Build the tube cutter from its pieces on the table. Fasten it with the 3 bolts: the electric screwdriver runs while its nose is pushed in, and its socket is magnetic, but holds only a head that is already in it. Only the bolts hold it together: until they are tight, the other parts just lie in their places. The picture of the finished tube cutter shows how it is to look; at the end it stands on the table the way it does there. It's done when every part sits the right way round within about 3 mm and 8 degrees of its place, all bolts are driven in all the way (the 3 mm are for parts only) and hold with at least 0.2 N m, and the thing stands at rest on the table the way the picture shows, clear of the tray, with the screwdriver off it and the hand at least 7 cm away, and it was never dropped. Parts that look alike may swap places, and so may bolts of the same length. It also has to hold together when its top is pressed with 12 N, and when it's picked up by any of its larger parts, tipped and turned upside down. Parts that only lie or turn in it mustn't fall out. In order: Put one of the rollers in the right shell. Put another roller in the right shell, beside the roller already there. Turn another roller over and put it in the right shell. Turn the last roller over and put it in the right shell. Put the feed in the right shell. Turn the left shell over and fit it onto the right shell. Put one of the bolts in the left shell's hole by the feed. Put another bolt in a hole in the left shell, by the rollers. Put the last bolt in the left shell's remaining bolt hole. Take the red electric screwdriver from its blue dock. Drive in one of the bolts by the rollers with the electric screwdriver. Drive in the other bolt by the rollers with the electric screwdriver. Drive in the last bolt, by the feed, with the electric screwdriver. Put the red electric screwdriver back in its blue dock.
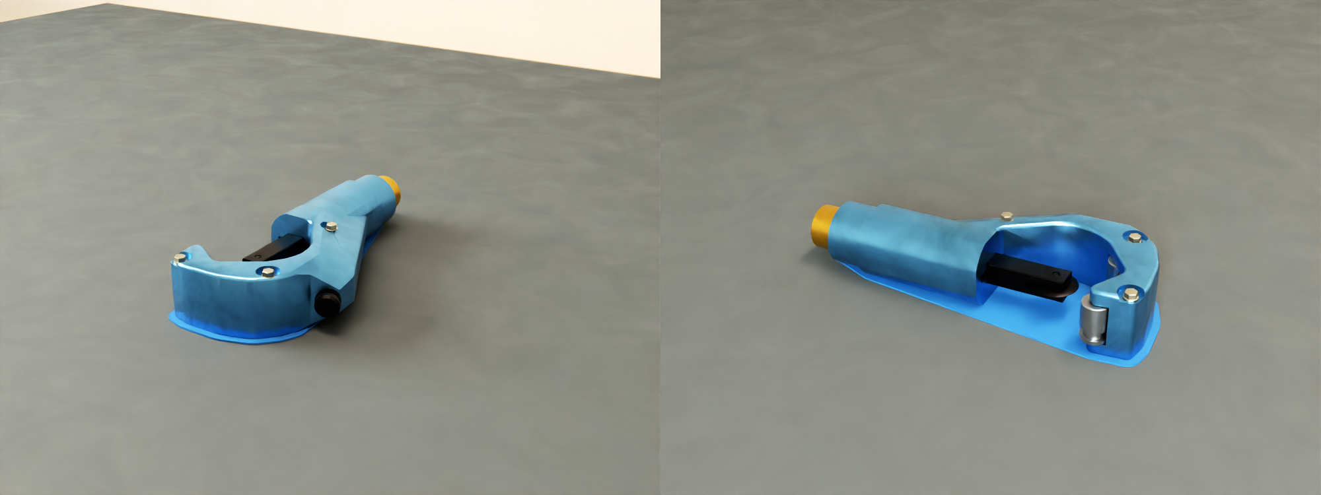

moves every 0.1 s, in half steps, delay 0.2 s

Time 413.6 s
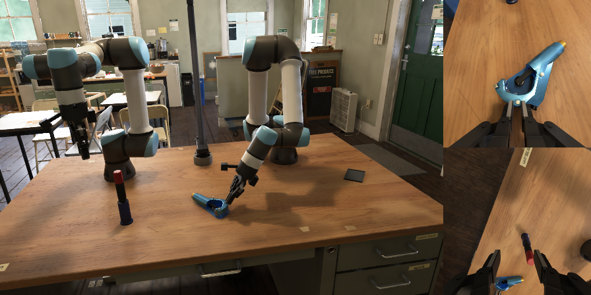C522 R390587466500600499447501585054 L501654500449585489494509599012

L502480501
L502470501
L502462501
L502466501
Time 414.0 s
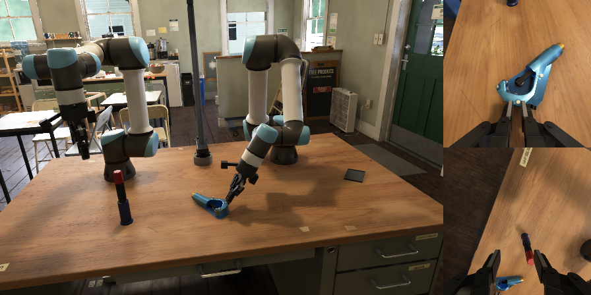C522 R390587466500600499447501585054 L501652500449585489494510599012

L500478500
L500490500
hold
hold
